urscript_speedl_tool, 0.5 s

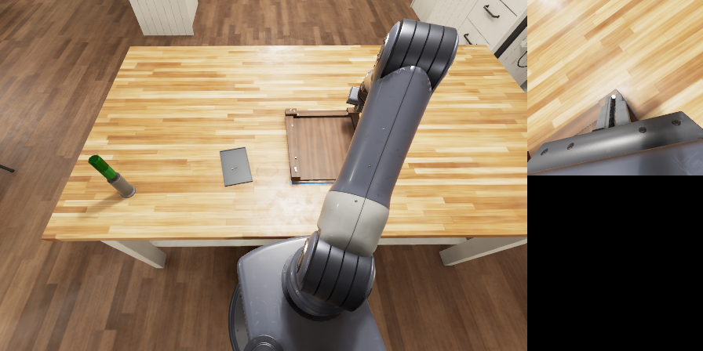R 357 655 694, 15 86 50, 95 1 -31, 6. Base. Camera 1481, 0 86 51, 100 0 0

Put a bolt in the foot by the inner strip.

speedl(in_tool([-0.004, 0.000, 0.008, 0.00, 0.00, 0.00]), a=5)
rq_move(255)
set_base([0.000, 0.000, 0.000])
